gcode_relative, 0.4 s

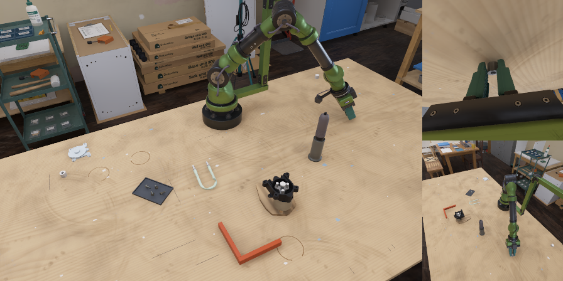R 258 460 26, 20 46 -86, -92 39 0, 19. Camera 960 -464 783, -70 30 -65, 42 90 -4

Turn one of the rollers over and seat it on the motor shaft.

G91 G1 X-2.8 Y-22.9 Z53.8 A-3.3 B-0.8 C0.9 S9.5
